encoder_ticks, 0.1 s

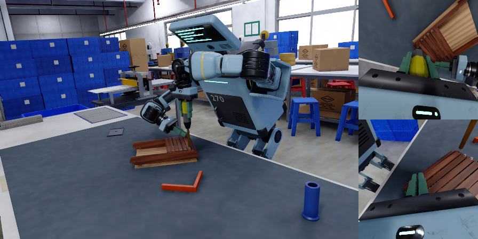R joints 76 38 -60 108 -68 71 -67, 374 -34 81, -44 75 -50, 86 51 0, 4. L joints 139 31 -95 109 107 -89 83, 454 102 224, 0 0 -100, 10 -99 0, 33. Torso joints 363. Base. Camera 1129 1002 513, -56 -79 -27, -80 59 -8
2918,2482,1362,3278,1274,2851,1284,4,3626,2396,969,3284,3261,1030,2993,33,363,0,0,2048

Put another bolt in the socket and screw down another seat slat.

2918,2482,1362,3279,1274,2851,1284,7,3627,2397,973,3282,3266,1028,2990,1,363,0,0,2048
